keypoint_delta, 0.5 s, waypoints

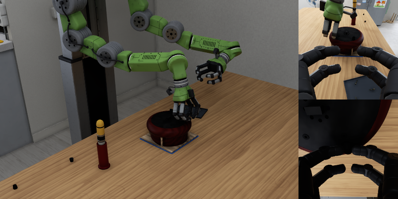R 132 784 1416, 17 97 -19, 69 2 72, 11, tips 19 -13 131, 18 13 131, -18 12 130, -18 -13 130. L 220 694 1635, -65 31 -69, -73 0 69, 26, tips 18 21 131, 18 -21 131, -18 -20 130, -18 21 130. Base. Camera 883, -2 43 90, 100 4 0

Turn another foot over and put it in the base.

R500503501502500503496500496t500501499i500499500m500499500r500501500 L500500500496500503503500497t500499500i500500500m500500500r500500500 B500500500
